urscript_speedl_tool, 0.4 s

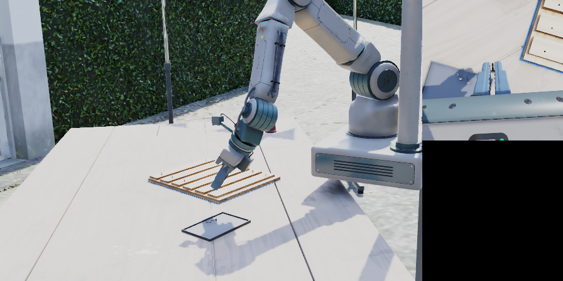R -7 493 1458, -50 84 22, 40 0 92, 6. Base. Camera 574, -1 25 97, 100 4 0

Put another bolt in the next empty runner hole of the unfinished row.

speedl(in_tool([0.111, 0.161, 0.068, 0.11, -0.63, -0.21]), a=5)
rq_move(255)
set_base([0.000, 0.000, 0.000])
